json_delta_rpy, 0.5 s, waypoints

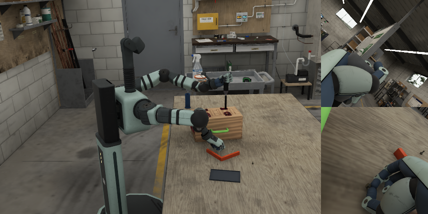R 449 -323 -4, 23 18 -96, 61 -80 0, 0, tips 15 34 89, 16 46 90, 6 37 54, -8 34 49. L 579 -250 397, -10 -95 30, -97 3 -23, 0, tips 33 -54 86, 17 -30 64, 4 -28 61, -8 -26 55. Base. Camera -539 -1699 892, 39 85 -34, 90 -43 -5

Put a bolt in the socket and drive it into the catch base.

{"right": {"position": {"x": 0.0, "y": 0.2, "z": -0.6}, "thumb": {"thumb_x": 1.0, "thumb_y": 6.0, "thumb_z": -2.0}, "index": {"index_x": 0.9, "index_y": -6.0, "index_z": -3.0}, "middle": {"middle_x": 0.0, "middle_y": 1.0, "middle_z": -0.9}, "ring": {"ring_x": 0.0, "ring_y": 1.5, "ring_z": -1.6}}, "left": {"position": {"x": -0.2, "y": -0.1, "z": 0.4}, "rotation": {"roll": 0.2, "pitch": 0.0, "yaw": 0.0}, "thumb": {"thumb_x": -4.1, "thumb_y": -10.4, "thumb_z": -6.0}, "index": {"index_x": 0.7, "index_y": -6.1, "index_z": -22.0}, "middle": {"middle_x": 1.0, "middle_y": -10.0, "middle_z": -15.0}, "ring": {"ring_x": 1.0, "ring_y": -11.0, "ring_z": -13.1}}}
